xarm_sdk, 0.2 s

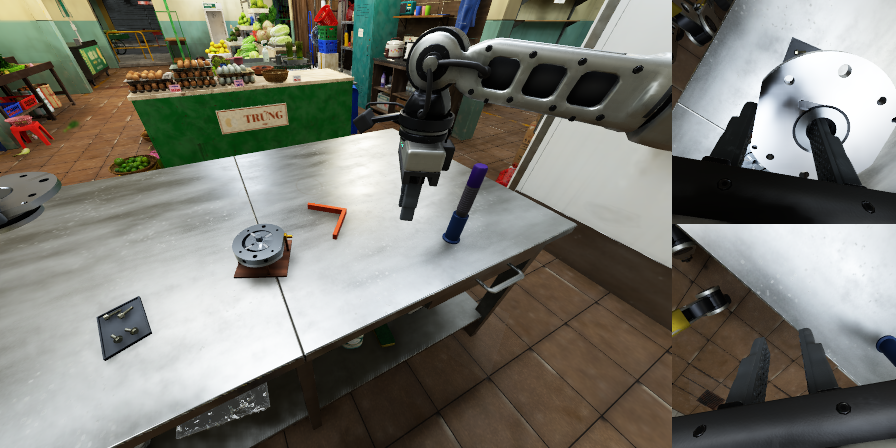R 461 -119 243, -2 0 -100, 99 -15 -1, 28. L 342 391 330, 0 0 -100, 63 78 0, 48. Base. Head 0 40. Camera 125 1 487, 77 0 -64, 0 -100 0
right.set_servo_cartesian([461.4, -119.4, 242.9, -179.2, 0.4, 81.4])
right.set_gripper_position(219)
left.set_servo_cartesian([341.5, 391.1, 329.8, -179.9, -0.2, 140.9])
left.set_gripper_position(374)
base.move(0.0, 0.0, 0.0)
head.move(0.1, 40.0)

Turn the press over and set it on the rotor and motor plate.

right.set_servo_cartesian([461.6, -118.0, 243.5, -179.2, 0.3, 81.6])
left.set_servo_cartesian([339.5, 392.0, 331.8, -180.3, -0.2, 141.0])
left.set_gripper_position(70)
base.move(0.0, 0.0, 1.5)
